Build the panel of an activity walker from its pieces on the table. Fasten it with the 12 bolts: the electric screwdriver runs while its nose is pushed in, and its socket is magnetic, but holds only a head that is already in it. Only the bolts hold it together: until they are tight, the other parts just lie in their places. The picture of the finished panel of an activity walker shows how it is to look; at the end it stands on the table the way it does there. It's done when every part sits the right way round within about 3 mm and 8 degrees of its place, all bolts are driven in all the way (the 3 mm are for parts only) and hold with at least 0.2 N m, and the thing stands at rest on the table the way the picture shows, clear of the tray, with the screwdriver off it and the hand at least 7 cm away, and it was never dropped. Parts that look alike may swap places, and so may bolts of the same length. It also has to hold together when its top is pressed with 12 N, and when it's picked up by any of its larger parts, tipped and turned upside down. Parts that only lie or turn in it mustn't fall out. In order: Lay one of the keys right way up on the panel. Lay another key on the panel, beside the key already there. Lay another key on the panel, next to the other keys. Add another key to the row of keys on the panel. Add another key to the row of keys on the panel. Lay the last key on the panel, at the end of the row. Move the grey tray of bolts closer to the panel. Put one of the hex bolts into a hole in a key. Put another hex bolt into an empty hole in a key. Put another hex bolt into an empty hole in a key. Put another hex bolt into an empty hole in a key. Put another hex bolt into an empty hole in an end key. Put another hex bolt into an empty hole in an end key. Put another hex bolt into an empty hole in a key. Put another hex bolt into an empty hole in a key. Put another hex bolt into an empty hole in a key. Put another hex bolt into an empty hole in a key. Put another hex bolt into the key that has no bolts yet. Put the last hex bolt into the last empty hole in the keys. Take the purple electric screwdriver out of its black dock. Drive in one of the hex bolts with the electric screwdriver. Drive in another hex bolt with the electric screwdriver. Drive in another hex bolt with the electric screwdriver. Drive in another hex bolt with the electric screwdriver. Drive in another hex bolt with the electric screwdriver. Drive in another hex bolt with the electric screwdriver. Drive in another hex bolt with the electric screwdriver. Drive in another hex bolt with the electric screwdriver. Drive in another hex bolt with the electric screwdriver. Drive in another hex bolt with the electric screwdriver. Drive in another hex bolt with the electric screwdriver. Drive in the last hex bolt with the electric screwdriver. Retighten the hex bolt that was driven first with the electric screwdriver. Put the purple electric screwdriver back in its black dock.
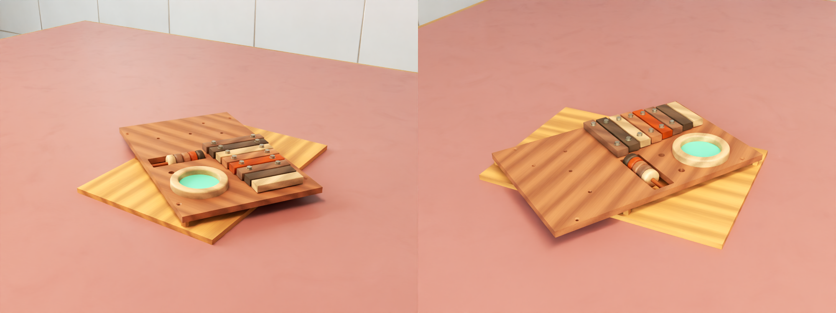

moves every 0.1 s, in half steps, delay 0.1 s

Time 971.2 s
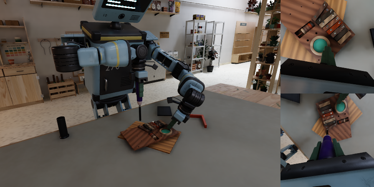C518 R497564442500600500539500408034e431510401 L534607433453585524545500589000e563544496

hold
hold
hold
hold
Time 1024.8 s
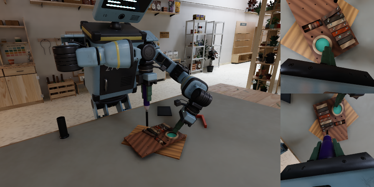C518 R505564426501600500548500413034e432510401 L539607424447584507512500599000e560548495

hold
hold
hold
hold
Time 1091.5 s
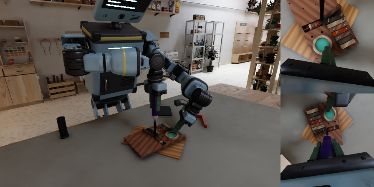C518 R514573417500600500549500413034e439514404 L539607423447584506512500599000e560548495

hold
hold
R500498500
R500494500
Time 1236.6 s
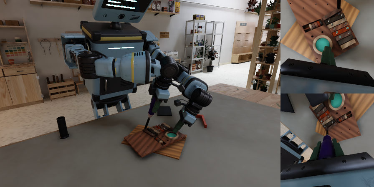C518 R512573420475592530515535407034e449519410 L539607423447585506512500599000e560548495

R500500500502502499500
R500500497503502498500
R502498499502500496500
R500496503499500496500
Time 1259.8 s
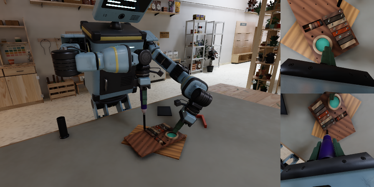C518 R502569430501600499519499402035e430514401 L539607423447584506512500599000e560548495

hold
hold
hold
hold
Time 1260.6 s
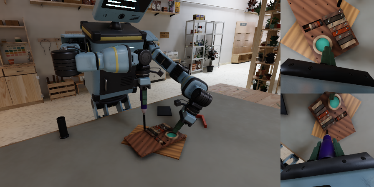C518 R502569430501600499519499402035e430514401 L539607423447584506512500599000e560548495

hold
hold
hold
hold
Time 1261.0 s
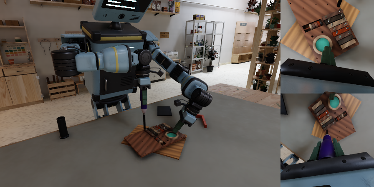C518 R502569430501600499519499402035e430514401 L539607423447584506512500599000e560548495

hold
hold
hold
hold
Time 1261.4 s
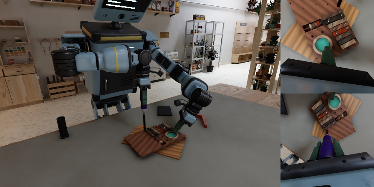C518 R502569430501600499519499402035e430514401 L539607423447584506512500599000e560548495

hold
hold
hold
hold
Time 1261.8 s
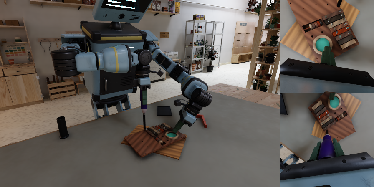C518 R502569430501600499519499402035e430514401 L539607423447584506512500599000e560548495

hold
R502498499500496500500
R503498498500490500500
R503498498500478500500
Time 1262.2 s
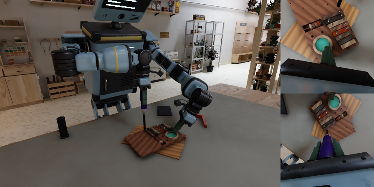C518 R502569430501600499522499402035e430514401 L539607423447584506512500599000e560548495

R503500498500464500500
R503500495500456500500
R503500495500454500500
R503498495501454502500
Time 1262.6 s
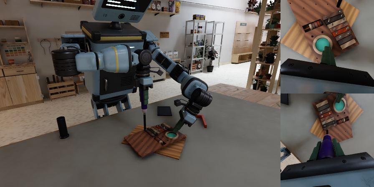C518 R502569430501600499548499412035e430514401 L539607423447584506512500599000e560548495

R503498495501454502500
R505498496500462500500
R503500498500476500500
R502500499500488500500
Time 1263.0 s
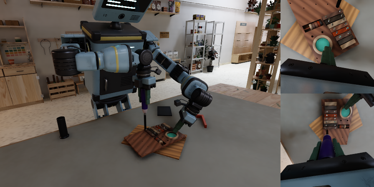C518 R503569429501600500572499431035e431513401 L539607423447584506512500599000e560548495

hold
R502500499500498500500
hold
hold
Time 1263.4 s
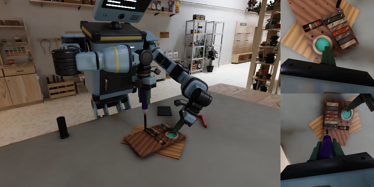C518 R503569429501600500575499433035e431513401 L539607423447584506512500599000e560548495

hold
hold
hold
hold
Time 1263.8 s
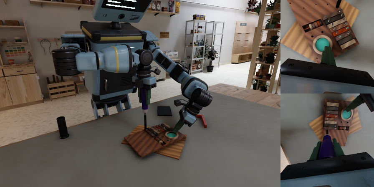C518 R503569429501600500575499434035e431514401 L539607423447584506512500599000e560548495

hold
hold
hold
hold
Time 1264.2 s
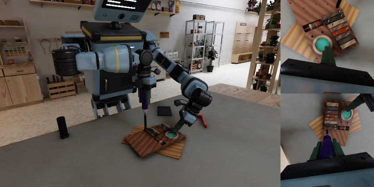C518 R503569429501600500575499434035e431514401 L539607423447584506512500599000e560548495

hold
hold
hold
hold
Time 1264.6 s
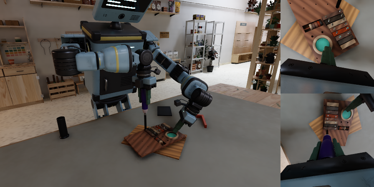C518 R503569429501600500575499434035e431514401 L539607423447584506512500599000e560548495

hold
hold
hold
hold
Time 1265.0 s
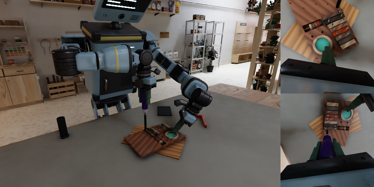C518 R503569429501600500575499434035e431514401 L539607423447584506512500599000e560548495

hold
hold
hold
hold
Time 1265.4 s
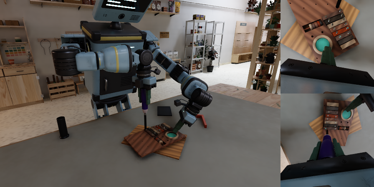C518 R503569429501600500575499434035e431514401 L539607423447584506512500599000e560548495

hold
hold
hold
hold
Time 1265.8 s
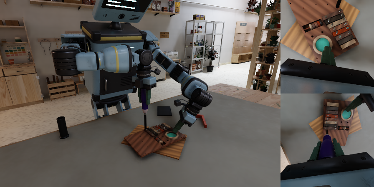C518 R503569429501600500575499434035e431514401 L539607423447584506512500599000e560548495

hold
hold
hold
hold
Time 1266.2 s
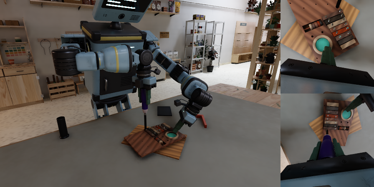C518 R503569429501600500575499434035e431514401 L539607423447584506512500599000e560548495

hold
hold
hold
hold
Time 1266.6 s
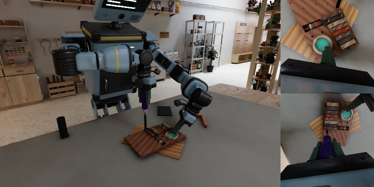C518 R503569429501600500575499434035e431514401 L539607423447584506512500599000e560548495

hold
hold
hold
hold
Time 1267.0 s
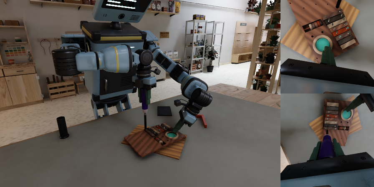C518 R503569429501600500575499434035e431514401 L539607423447584506512500599000e560548495

hold
hold
hold
hold
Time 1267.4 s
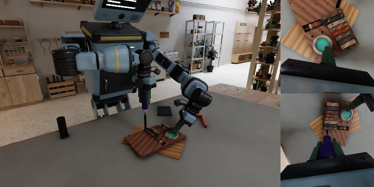C518 R503569429501600500575499434035e431514401 L539607423447584506512500599000e560548495

hold
hold
hold
hold
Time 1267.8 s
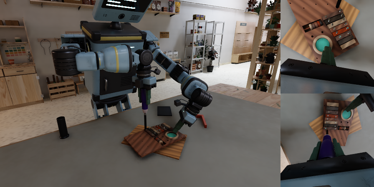C518 R503569429501600500575499434035e431514401 L539607423447584506512500599000e560548495

hold
hold
R501498502
R502500506
